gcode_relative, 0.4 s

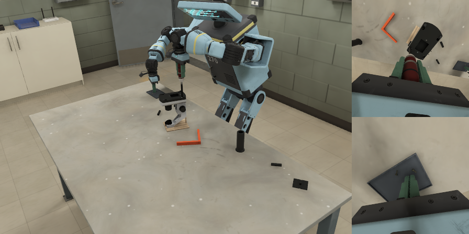R 348 -449 15, 0 0 -100, -29 -96 0, 2. L 468 114 341, 0 -1 -100, 0 -100 1, 31. Base. Camera 1374 1518 983, -46 -75 -48, -83 55 -6

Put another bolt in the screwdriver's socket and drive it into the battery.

T1 G91 G1 X0.0 Y0.0 Z0.0 A0.0 B0.0 C0.0 S3.4
T2 G91 G1 X0.3 Y0.4 Z-6.6 A0.0 B0.0 C0.0 S21.2
